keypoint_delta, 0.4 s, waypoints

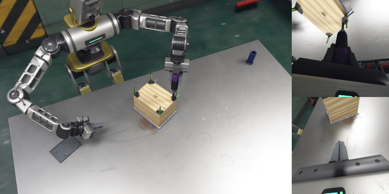R -248 1263 698, 67 58 46, 58 -3 -81, 2. L 133 1079 835, -3 95 -31, 99 -1 -12, 34. Base. Camera 2148, -1 82 57, 100 1 0

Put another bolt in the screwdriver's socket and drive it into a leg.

R536502521527454507521455513 L501505499490500503510500501 B500500500
